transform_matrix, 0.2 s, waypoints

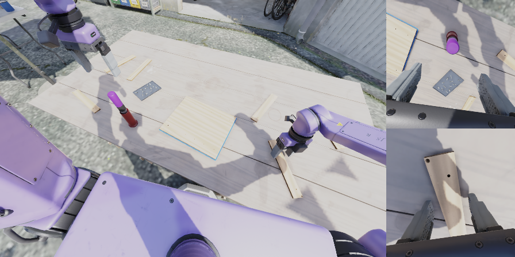R 388 -321 784, -20 -7 -98, 32 -95 0, 58. L 428 402 1056, 0 0 -100, 0 100 0, 94. Base. Camera 116 15 1329, 49 11 -86, 22 -97 0
right matrix: 0.927 0.315 -0.202 0.388 0.307 -0.949 -0.070 -0.321 -0.214 0.002 -0.977 0.784; gripper: 0.058
left matrix: -1.000 0.003 -0.001 0.428 0.003 1.000 -0.002 0.402 0.001 -0.002 -1.000 1.056; gripper: 0.094
base: 0.000 0.000 0.000

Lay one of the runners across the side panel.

right matrix: 0.928 0.315 -0.199 0.388 0.308 -0.949 -0.068 -0.321 -0.210 0.002 -0.978 0.776
